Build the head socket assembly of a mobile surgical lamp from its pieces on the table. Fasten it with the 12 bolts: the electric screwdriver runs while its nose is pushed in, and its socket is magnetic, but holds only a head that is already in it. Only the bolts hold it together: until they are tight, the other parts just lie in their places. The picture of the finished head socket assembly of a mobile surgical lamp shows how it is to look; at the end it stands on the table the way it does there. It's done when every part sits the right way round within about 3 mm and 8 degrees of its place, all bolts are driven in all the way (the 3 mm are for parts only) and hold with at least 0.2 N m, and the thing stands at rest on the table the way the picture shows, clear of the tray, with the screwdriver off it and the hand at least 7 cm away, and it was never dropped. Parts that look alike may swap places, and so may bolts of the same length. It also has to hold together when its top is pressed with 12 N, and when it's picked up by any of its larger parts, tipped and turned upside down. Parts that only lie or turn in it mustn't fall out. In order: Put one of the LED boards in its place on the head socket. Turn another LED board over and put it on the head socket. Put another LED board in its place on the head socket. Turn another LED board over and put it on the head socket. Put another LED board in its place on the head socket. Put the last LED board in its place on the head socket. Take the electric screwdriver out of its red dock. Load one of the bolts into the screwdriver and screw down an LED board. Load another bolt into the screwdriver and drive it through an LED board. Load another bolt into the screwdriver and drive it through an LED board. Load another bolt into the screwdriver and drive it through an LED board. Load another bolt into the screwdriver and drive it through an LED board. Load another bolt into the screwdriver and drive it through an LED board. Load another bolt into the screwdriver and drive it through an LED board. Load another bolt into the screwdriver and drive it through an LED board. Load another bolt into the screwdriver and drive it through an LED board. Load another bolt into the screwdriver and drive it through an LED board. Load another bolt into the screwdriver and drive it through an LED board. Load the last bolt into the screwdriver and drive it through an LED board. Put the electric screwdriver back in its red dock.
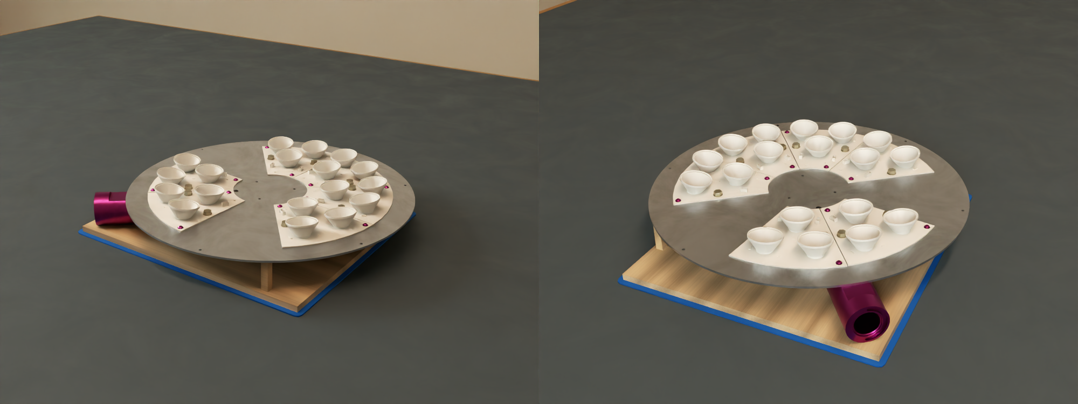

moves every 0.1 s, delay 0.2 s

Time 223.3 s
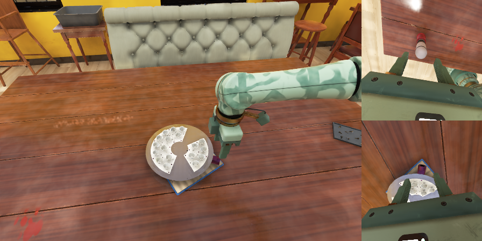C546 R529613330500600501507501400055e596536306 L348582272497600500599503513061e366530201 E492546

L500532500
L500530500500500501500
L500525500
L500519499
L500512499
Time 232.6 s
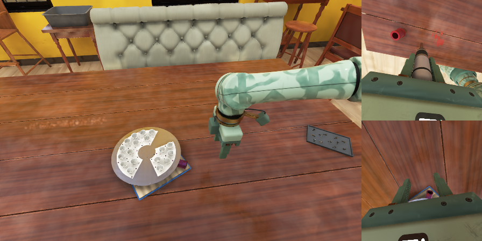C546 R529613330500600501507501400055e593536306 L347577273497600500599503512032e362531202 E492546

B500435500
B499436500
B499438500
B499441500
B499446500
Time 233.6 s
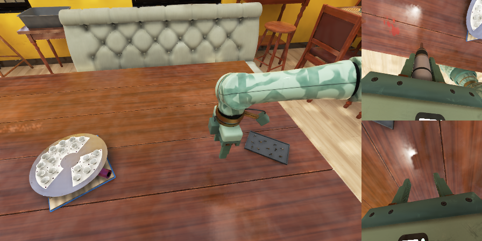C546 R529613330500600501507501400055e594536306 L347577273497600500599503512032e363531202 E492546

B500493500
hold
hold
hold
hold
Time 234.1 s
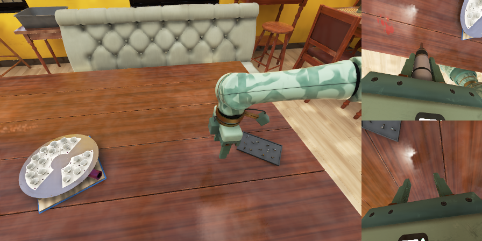C546 R529613330500600501507501400055e596536306 L347577273497600500599503512032e366531203 E492546

hold
hold
hold
hold
hold
hold
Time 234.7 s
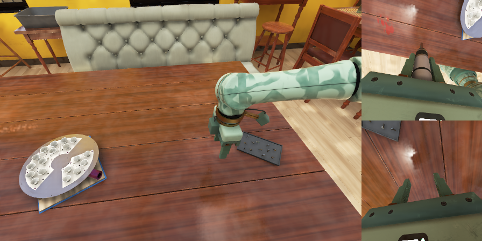C546 R529613330500600501507501400055e596536306 L347577273497600500599503512032e366531203 E492546

hold
R500500501
R499500503502501501500
R498499507504501502500
R497499512506502503500
R495499516508502505500e503500499
R494498520510502506500
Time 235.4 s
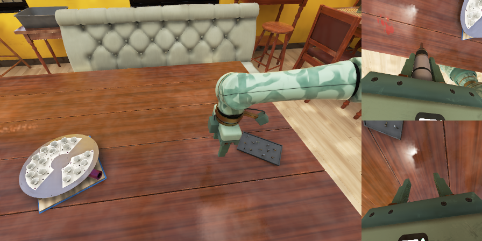C546 R528613333498600505505505400055e596536306 L347577273497600500599503512032e366531203 E492546

R493496524512503507500
R492493528514503509500e504501497
R491491530515502510500
R489487532517501511500e505501497
R488484534518500512500
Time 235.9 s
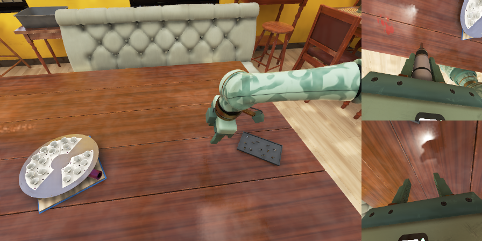C546 R524611346486595526499526404055e598537306 L347577273497600500599503512032e366532203 E492546

R487480534519498513500e507502496
R486476532520496514500e507501496
R485471530521494514500e507502496
R484467525521492514500e508504495
R483465520522490514500e509504495
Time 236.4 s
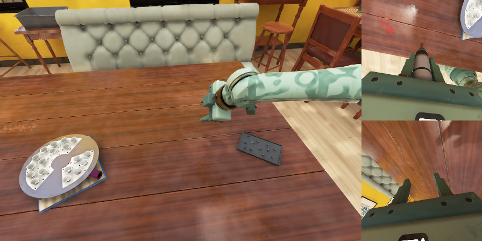C546 R517601363464576554492556417055e600538304 L347577273497600500599503512032e365531203 E492546

R483465513521487513500e509505495
R483466505520484511500e509505494
R484467497520481509500e509504493
R485472488518479506500
R487480482516477504500
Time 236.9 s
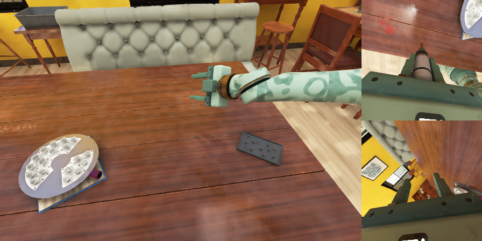C546 R508582370436541564493581441055e604539301 L347577273497600500599503512032e366532202 E492546

R490488476515476501500
R495495471514475497500e509502494
R500505468511475493500e508502494
R505515467509476489500e508503494
R511522467507477486500e507503493
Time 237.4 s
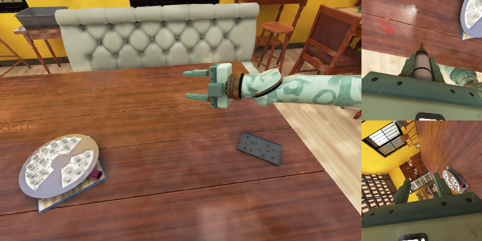C546 R503576358412526540513594467055e609541298 L347576272497600500599503512032e366531202 E492546

R518529469505478483500e507503493
R526534473504481480500e507503494
R532538477502483478500e507503495
R537538482501486476500e506502495
R542537487501489475500e505501495
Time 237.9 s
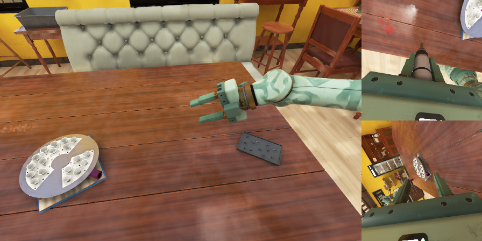C546 R513591342414550509549586489055e613543295 L347577272497600500599503512032e366531203 E492546

R546535490500492475500e504500495
R549532493499494474500e504501495
R550528497500496475500e504501496
R550524499500499476500e504501496
R548518501500501477500e504501496
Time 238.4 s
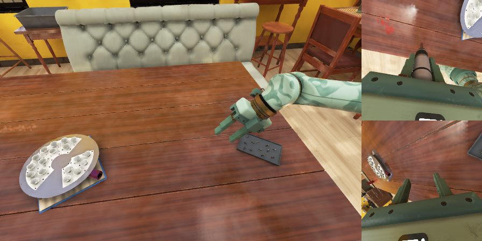C546 R537610337444583497583556501055e617544292 L347577273497600500599503512032e365531203 E492546

R546514502500501479500
R542511502500502481500e502500497
R538507502500503483500
R533505501500504485500e502501498
R528503502501503487500
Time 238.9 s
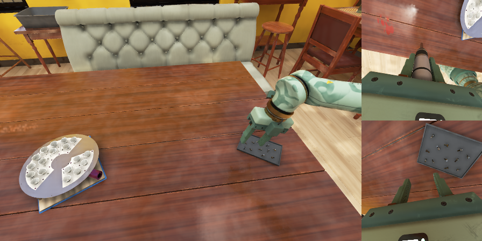C546 R561618338479598498598521499055e619545289 L347577273497600500599503512032e366532203 E492546

R523502501501503490500
R517500501501502492500e501501498
R512500500500502495500
R506500500500501497500
hold
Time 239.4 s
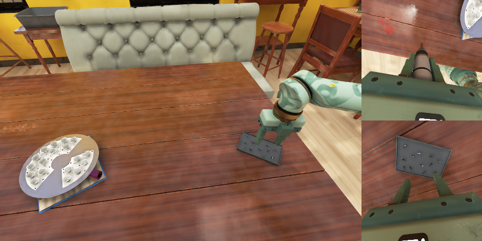C546 R574619339498600500600502494055e620545288 L347577273497600500599503512032e365532203 E492546

R501500500
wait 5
R500499499
hold
hold
hold
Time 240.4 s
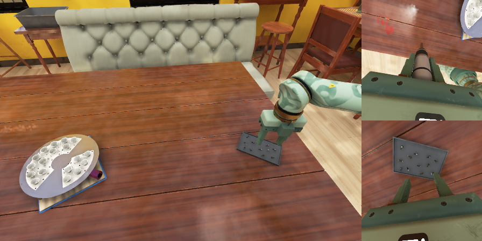C546 R575620339499600500600501494055e620545288 L347577273497600500599503512032e365531203 E492546

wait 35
R499501501500497500500 L503499500500499500500
R497502503500492500500 L507499503500498500500
R493505506499482500500 L515498507500495500500
R487508511498470499500 L525498511500492500500
R484511514498462499500 L534499515500489500500
R482515515498459499500 L541499518500487500500
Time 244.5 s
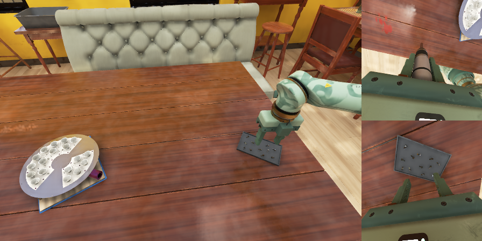C546 R573621341499600499600501508055e618545290 L350577274497600500599503516032e365532204 E492546

R484517513498463499500 L546499520500486499500
R488516509499473500500 L546499520500485499500
R493513505499484500500 L546499520500485500500
R498510502500493500500 L547498520500485500500
R500506501 L547498521500484499500
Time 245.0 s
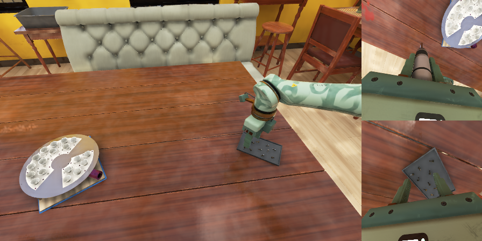C546 R566629348503600496574501567055e606548300 L372577284497600499592504539032e364537213 E492546

L547500520500484499500
L547500520500485500500
L547499520501485500500e509501540
L546499520501485499500
L546498520500484499500
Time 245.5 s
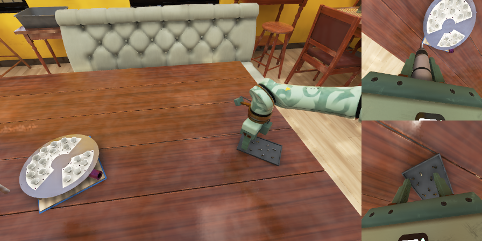C546 R565632349503600496570501572055e605549301 L397577296497600497577504564032e366545235 E492546

L546498519500484500500
L547498519500485500500
L547499520501485499500
L546499520501485499500
L543499519500485499500
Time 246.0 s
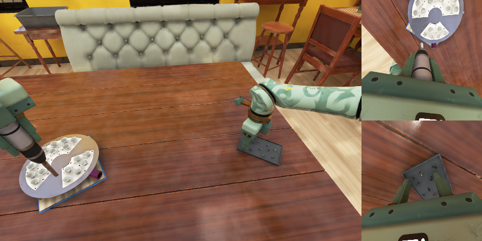C546 R565632349503600496570501572055e605549300 L422577307497600496556505583032e374543257 E492546

L539499517500487500500
L531499513501490500500
L521499509501493499500
L511499504500495499500
L504499501
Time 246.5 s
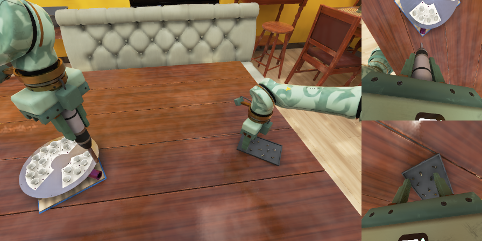C546 R565632349503600496570501571055e605549300 L443577317497600496534504594032e387539275 E492546

hold
hold
hold
hold
hold
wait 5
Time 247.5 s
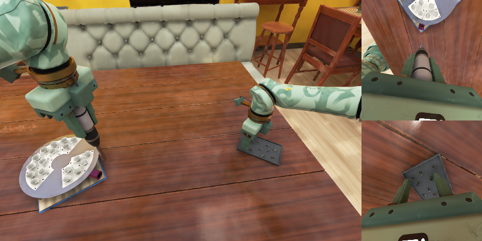C546 R565632349503600496570501571055e605549300 L446577318499600496530504595032e390539277 E492546

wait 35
R500500499500500500460
R501500499500500500460
R501500500500499500460
R500500500500498500489
R500501499
R500503499500499500500
R500504499500499500500
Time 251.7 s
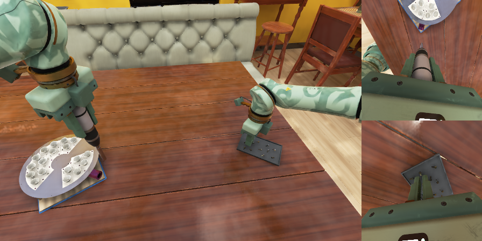C546 R565632349503600496569501572006e605549300 L446577318498600496530504595032e390539277 E492546

R500504499
R500503500
R500502500
hold
R500500499
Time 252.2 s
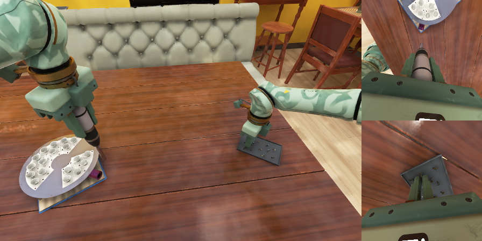C546 R566634349503600496568501573006e604551301 L446577318498600496530504595032e390539277 E492546

R500500499
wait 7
R501500500
hold
hold
hold
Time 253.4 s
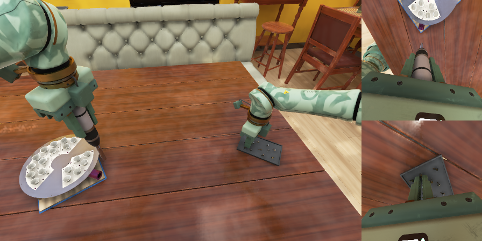C546 R566635349503600496568501573006e604551301 L446577318499600496530504595032e390539277 E492546

R500501499
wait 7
R500501500
hold
R499501500
R499501500500500500503
R499501500500500500503
R500501500500500500503
hold
R500501500500500500497
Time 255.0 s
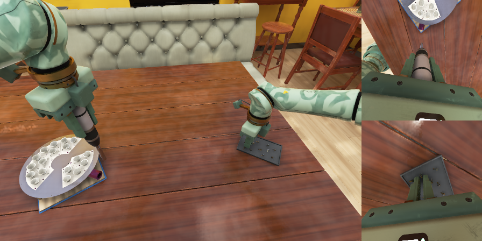C546 R565635349503600496568501573009e604551301 L446577318499600496530504595032e390539277 E492546

hold
R500501500500500500495
hold
hold
hold
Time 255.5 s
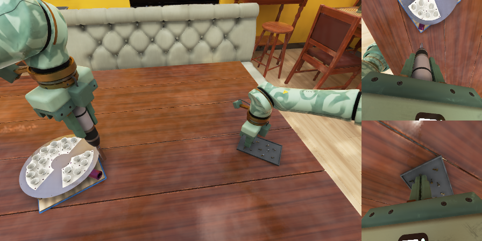C546 R565635349503600496568501573002e604551301 L446577318498600496530504595032e390539277 E492546

hold
hold
hold
hold
hold
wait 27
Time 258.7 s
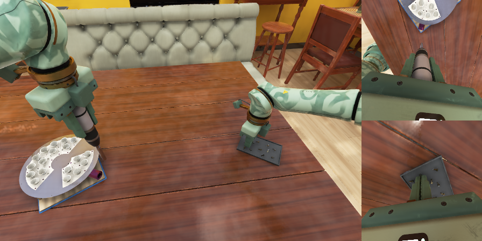C546 R565635349503600496568501573002e604551301 L446577318499600496530504595032e390539277 E492546

hold
hold
hold
hold
hold
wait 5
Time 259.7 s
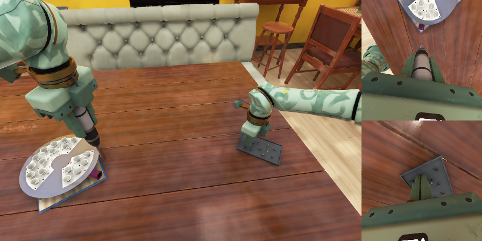C546 R565635349503600496568501573002e604551301 L446577318499600496530504595032e390539277 E492546

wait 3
R500499499
R500496499500499500500 L501499500
R496491499500498502500 L503500501
R488487497499496505500 L505501500
R477486493497492508500 L507503500
R465488489496488512500 L508503500
R456491487495485516500 L508503501
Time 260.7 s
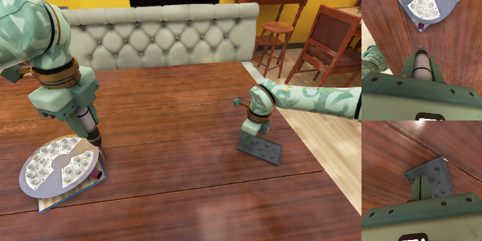C546 R563632349500600495566503575002e604550301 L447578318498600496530504595032e390539277 E492546

R449495485495484518500 L508503501
R446498485495483519500 L508503500
R445498483495482520500 L509503500
R445497483495482521500 L509504501
R446497483496483521500 L509504501
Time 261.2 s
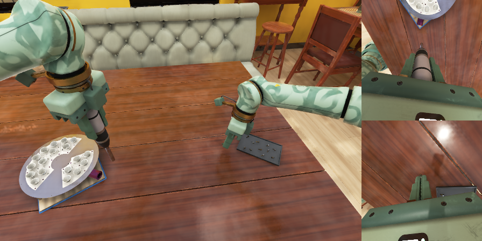C546 R536628341473594481534528590002e598555304 L452581319498600496530504595032e394541280 E492546

R446497484497484521500 L508503501501500499500
R445497484499485522500 L508503501
R446497484501487523500 L507503500
R447498485502488524500 L506503500
R446497485503489524500 L505503500
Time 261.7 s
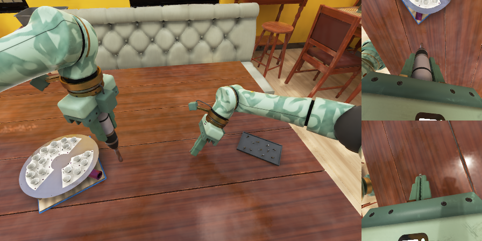C546 R509628334450579465496539592002e587563306 L456583320499600497530503595032e396543282 E492546

R446496485504489524500 L503503500
R448495486504489524500 L501502499
R449497486503490525500 L500502499
R453499486503491523500 L500502499
R460501488503493520500 L500502499
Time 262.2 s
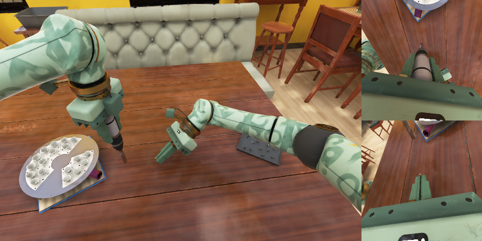C546 R480626326429554454461524589002e571576304 L458586320499600497530503595032e398544283 E492546

R469502490503495516500 L501502499
R481504493502497510500 L501501499
R490503497501498505500 L500501499
hold
R499500499
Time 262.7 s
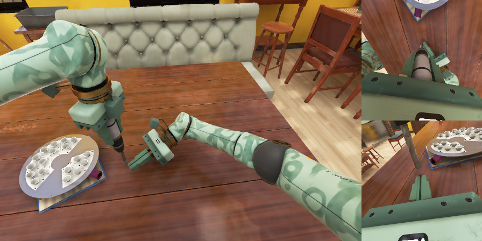C546 R460627321422531446445504583002e551583300 L458587320499600497530503595032e398545283 E492546

hold
hold
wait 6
Le499490501
L501499499e497476500
Le497466498
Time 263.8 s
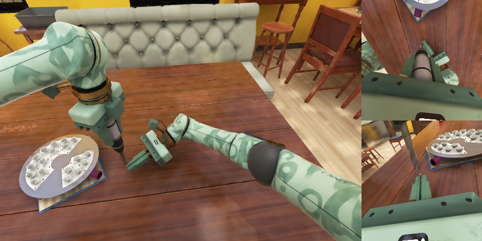C546 R459628320422530446444504583002e549583300 L458588320499600497530503595032e398546283 E492546

L500497500500500500500e499463497
Le501463497
L500498499e503463497
Re503501501 Le506462496
Le510462495
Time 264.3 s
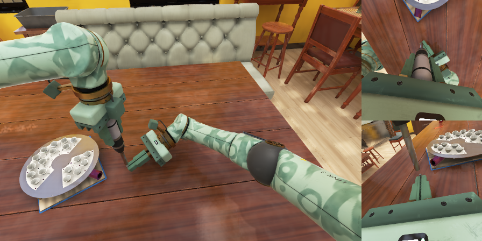C546 R459627320422530446444503583002e548583300 L458588321499600497530504595032e397530282 E492546

R500498499501500501500e498497499 Le513462495
R500500498 Le512470496
Re503503501
Le503494499
hold
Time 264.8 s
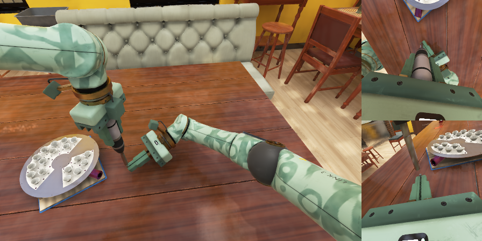C546 R459628321421530446444503583002e548583300 L458589320499600497530504595032e402511280 E492546

L500497500
hold
hold
hold
hold
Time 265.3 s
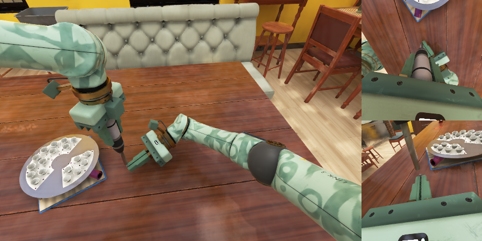C546 R459628320421530446444503583002e549583300 L458588320499600497530504595032e403510279 E492546

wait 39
L501501499
L501504499500500501500
L501505499
L500504500
L500503500
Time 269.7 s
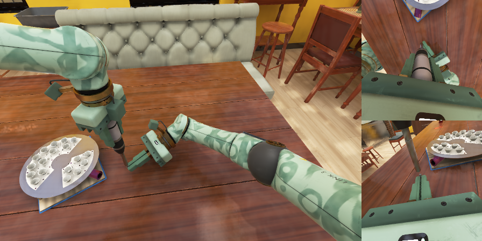C546 R459628320421530446444503583002e549583300 L458589320498600497530504595032e403510280 E492546

L500503499
L500502499
L500501499500502500500
L500500499500512500500
L500500499500523500500
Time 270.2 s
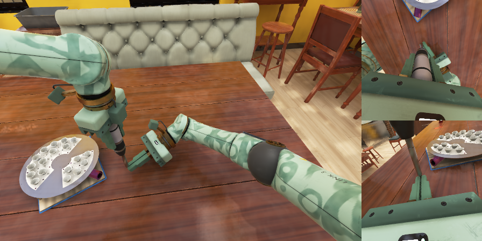C546 R459628320421530446444503583002e549583300 L458592321498600497530504595032e403512281 E492546

L501500499500529500500
L500500499500530500500
L500500500500529500500e496509501
L500500500500529500500
L501501499500530500500
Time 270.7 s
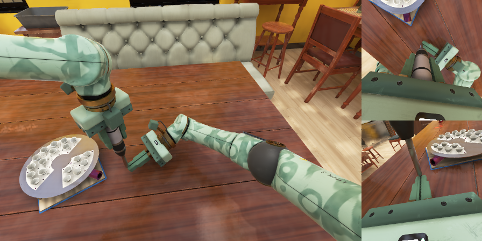C546 R459628320421530446444503583002e549583300 L459592321497600498570504572032e401516281 E492546

L501500499500530500500
L501500499500530500500
L500500499500530499500e497509500
Re500500500 L500500499500529499500
L500499498500529500500
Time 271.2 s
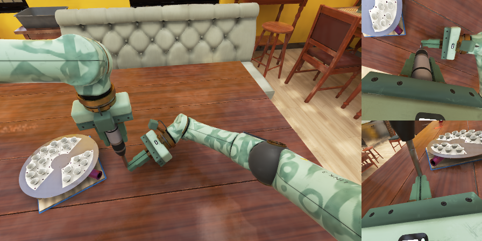C546 R459627320421530446444502583001e549583300 L460592321496600500597504523032e399521282 E492546

L501500499500530500500
L501499500500530500500
L500499499499530500500
L500499499499529500500
L501499499500529499500e498507500
